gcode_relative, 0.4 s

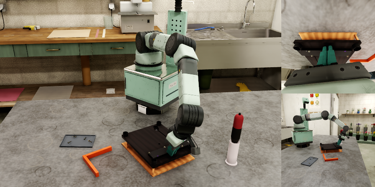R 374 376 72, -16 -38 -91, 98 -18 -10, 6. Camera 1141 840 712, -71 -58 -40, -63 78 0

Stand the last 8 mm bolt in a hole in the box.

G91 G1 X0.0 Y0.0 Z0.0 A0.0 B0.0 C0.0 S21.0
